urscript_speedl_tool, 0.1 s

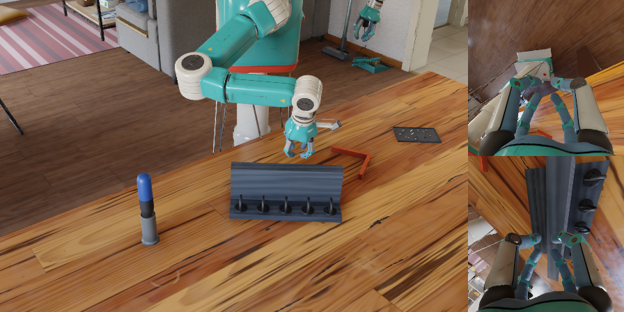R 173 763 1222, -1 94 33, -76 21 -62, 26, tips 0 -20 123, 19 0 123, 0 19 123, -20 0 123. L 520 763 2100, -30 95 -6, 73 27 63, 26, tips 0 19 123, 19 0 123, 0 -20 123, -19 0 123. Base. Camera 1702, 0 54 84, 100 0 0

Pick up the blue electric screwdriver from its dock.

speedl(in_tool([-0.051, 0.081, -0.002, 0.03, 0.03, 0.15]), a=5) # right
rq_move(202) # right
set_thumb([0.000, 0.000, 0.000]) # right
set_index([0.000, 0.000, 0.000]) # right
set_middle([0.000, 0.000, 0.000]) # right
set_ring([0.000, 0.000, 0.000]) # right
speedl(in_tool([-0.096, -0.012, -0.016, -0.01, 0.04, 0.15]), a=5) # left
rq_move(203) # left
set_thumb([0.000, 0.000, 0.000]) # left
set_index([0.000, 0.000, 0.000]) # left
set_middle([0.000, 0.000, 0.000]) # left
set_ring([0.000, 0.000, 0.000]) # left
set_base([-0.004, 0.006, -0.27])
